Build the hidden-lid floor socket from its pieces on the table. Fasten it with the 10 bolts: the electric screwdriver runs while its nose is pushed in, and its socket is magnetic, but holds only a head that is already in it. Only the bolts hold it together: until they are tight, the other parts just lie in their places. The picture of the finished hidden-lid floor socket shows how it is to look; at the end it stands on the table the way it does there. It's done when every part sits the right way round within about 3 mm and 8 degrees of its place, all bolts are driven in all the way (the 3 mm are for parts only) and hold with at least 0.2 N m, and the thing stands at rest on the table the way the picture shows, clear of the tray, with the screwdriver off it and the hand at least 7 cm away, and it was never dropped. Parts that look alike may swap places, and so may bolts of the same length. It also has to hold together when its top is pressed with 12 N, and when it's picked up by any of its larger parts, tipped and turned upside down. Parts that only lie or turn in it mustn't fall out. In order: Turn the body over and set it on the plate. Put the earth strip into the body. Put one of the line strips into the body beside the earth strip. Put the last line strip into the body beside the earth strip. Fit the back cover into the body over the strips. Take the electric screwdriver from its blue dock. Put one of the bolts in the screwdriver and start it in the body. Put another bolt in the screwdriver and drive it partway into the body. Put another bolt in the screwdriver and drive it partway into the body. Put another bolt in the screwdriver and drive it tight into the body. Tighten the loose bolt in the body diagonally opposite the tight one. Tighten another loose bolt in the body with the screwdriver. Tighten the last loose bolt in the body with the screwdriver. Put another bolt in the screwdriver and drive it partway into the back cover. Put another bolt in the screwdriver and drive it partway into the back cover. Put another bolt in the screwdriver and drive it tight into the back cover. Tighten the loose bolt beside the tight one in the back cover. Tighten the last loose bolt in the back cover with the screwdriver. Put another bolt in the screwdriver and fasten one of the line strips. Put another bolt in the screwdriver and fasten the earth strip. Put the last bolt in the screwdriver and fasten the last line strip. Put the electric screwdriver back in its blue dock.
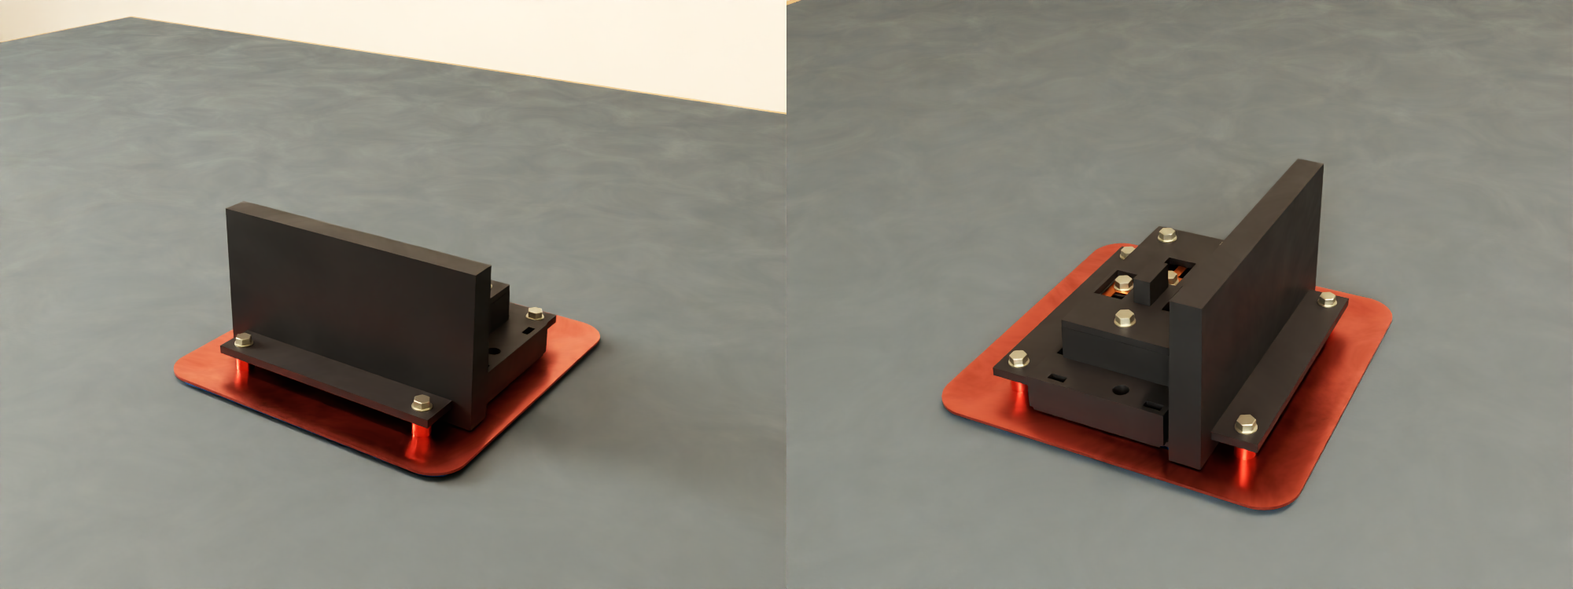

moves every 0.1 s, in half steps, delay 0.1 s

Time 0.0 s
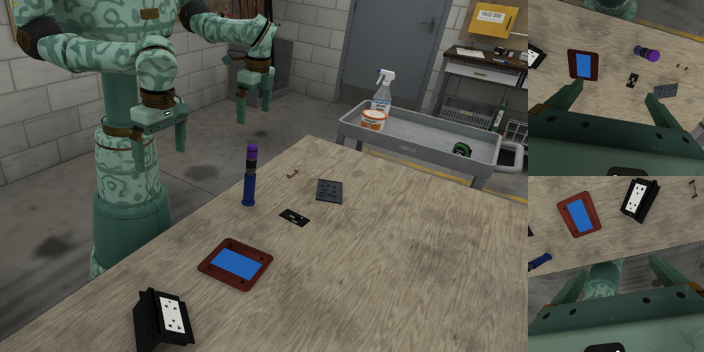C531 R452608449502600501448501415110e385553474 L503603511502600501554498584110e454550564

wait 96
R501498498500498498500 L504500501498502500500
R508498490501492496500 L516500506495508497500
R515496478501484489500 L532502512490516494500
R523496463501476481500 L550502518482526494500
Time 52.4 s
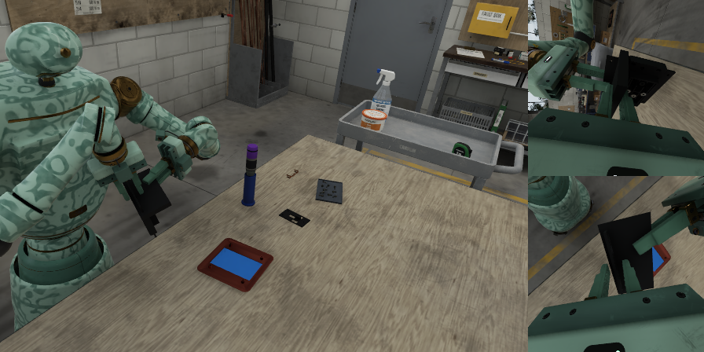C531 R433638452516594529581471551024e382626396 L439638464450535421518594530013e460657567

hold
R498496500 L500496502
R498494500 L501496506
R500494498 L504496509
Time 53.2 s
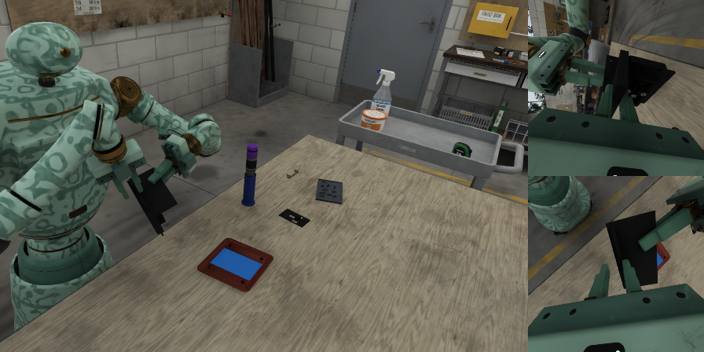C531 R433636452516594529581471551024e382624395 L442638466452539421521592532013e461655569

R495482497 L570550490531484461500
R495482497 L577560486536480456500
R495482495 L583564485539480451500e522460459
R495480495 L585564484543480450500
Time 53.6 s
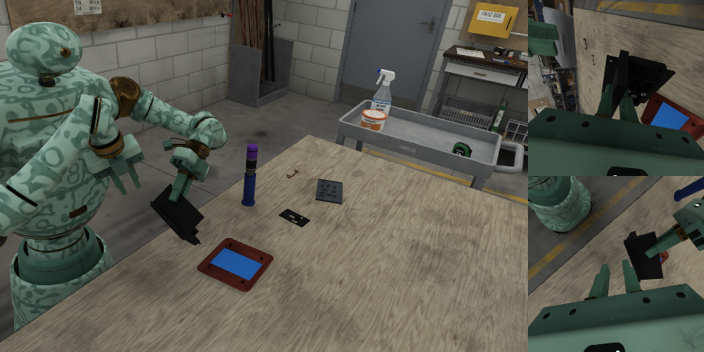C531 R432633451516594529581471551024e382621394 L459650464480569431540570558013e467646566

R497480495 L585564484545480449500
R497482495 L585562484545482451500
R495484495 L583560485544484454500
R495486497 L574556489541486458500
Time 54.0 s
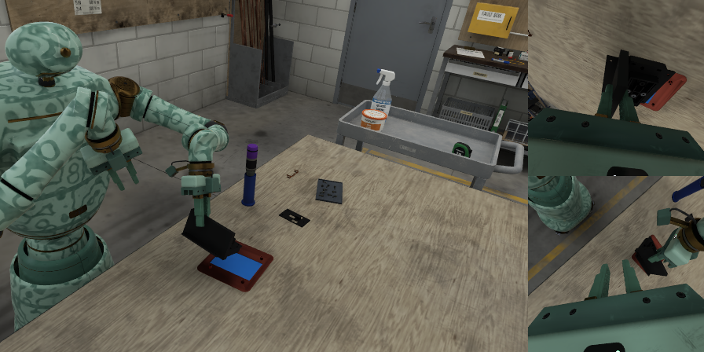C531 R432629449516594529581471551024e381618393 L478663461516589458549530582013e471639553

R498488499 L557550496535488466500
R498490499 L536542497523492478500
R498492500 L520534497513496486500
L508520498
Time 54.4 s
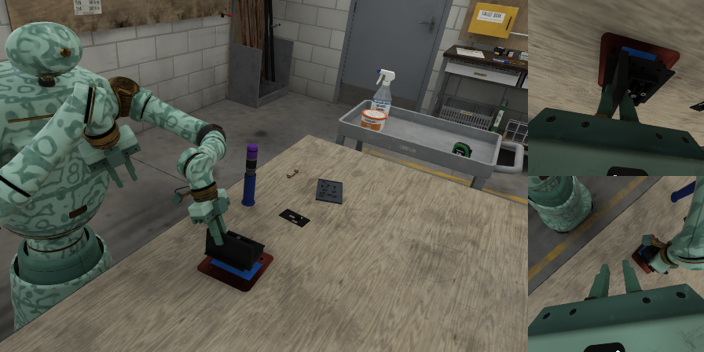C531 R431627449516594529581471551024e380615393 L489674460538590481546500589013e470637541

L500508500
R498498500 L498504499
L498502499
L498502499
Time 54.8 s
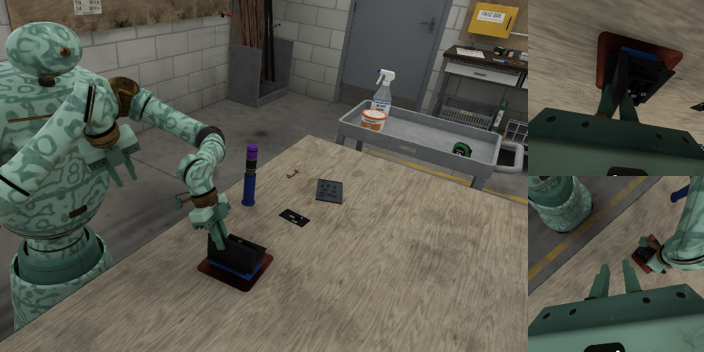C531 R431626449516594529581471551024e380615393 L490676460539590481545499589013e469638540

R498498500
hold
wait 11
L498500500
L498502500
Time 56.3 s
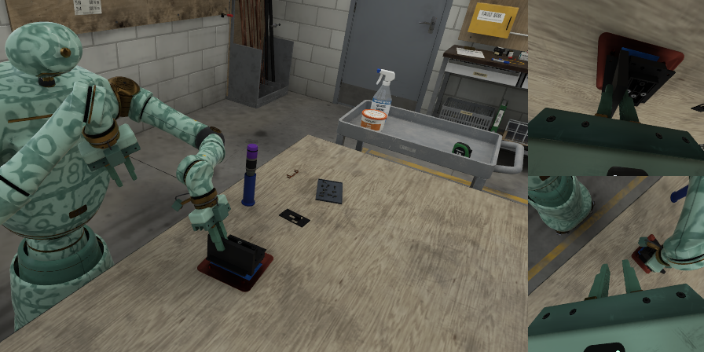C531 R431626449516594529581471551024e380615393 L490677459539590481545499589013e469638540

L498506500
L498508500
L498508500500498498500
L498508500
